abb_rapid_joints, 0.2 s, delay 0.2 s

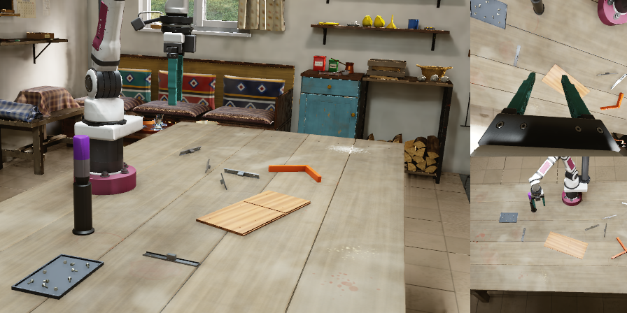R joints 37 12 90 -28 93 -77, 296 -220 1063, 0 1 -100, -21 98 1, 54. Camera 752 -1339 1242, -26 93 -25, 96 28 4
MoveAbsJ [36.9,12.1,90.5,-27.6,93.4,-77.1], vmax, fine, tool0;
g_MoveTo 54.4;

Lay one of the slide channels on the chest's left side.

MoveAbsJ [40.4,22.8,90.7,-22.3,78.7,-96.4], vmax, fine, tool0;
g_MoveTo 31.8;
